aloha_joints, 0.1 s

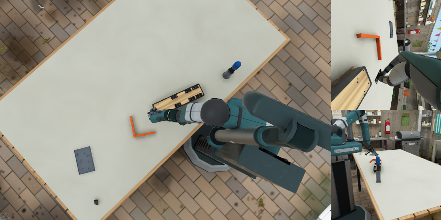R joints -107 53 120 -46 -53, -85 521 92, 33 54 -77, -84 55 2, 0, tips 15 37 124, 17 55 126, 6 44 67. Torso joints 710. Base. Camera -177 399 1386, 10 5 -99, 47 -88 1
[-1.874, 0.925, 2.096, -0.802, -0.923, 0.00, 0.015, 0.037, 0.124, 0.017, 0.055, 0.126, 0.006, 0.044, 0.067, 0.710, 0.000, 0.000, 0.000]

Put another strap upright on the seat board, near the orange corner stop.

[-1.825, 0.923, 2.106, -0.810, -0.926, 0.00, 0.016, 0.043, 0.123, 0.017, 0.050, 0.124, 0.006, 0.044, 0.066, 0.710, 0.000, 0.000, 0.023]
